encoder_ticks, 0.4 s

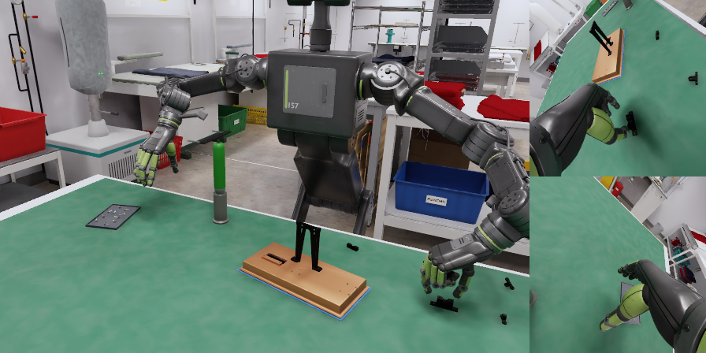R joints 20 74 -26 131 48 -70 50, 411 -308 137, 0 0 -100, 100 0 0, 96, tips 15 -12 123, 21 106 124, 4 106 125, -13 107 122, -28 104 102. L joints 44 61 -43 58 107 -82 -91, 461 456 46, 1 0 -100, -25 97 0, 25, tips 15 -19 124, 15 -74 125, 7 -43 74, -10 -41 66, -21 -39 60. Torso joints 393. Base. Camera 1268 457 562, -83 -43 -36, -46 89 1
2273,2894,1753,3538,2591,1249,2615,96,15,-12,123,21,106,124,4,106,125,-13,107,122,-28,104,102,2547,2742,1563,2712,3267,1112,1013,25,15,-19,124,15,-74,125,7,-43,74,-10,-41,66,-21,-39,60,393,0,0,2048

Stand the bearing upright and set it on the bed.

2273,2895,1754,3539,2592,1249,2616,96,15,-12,123,21,106,124,4,106,125,-13,107,122,-28,104,102,2637,2674,1533,2575,3213,981,851,24,15,-20,124,15,-74,125,7,-43,74,-10,-41,65,-21,-39,60,393,0,0,2048
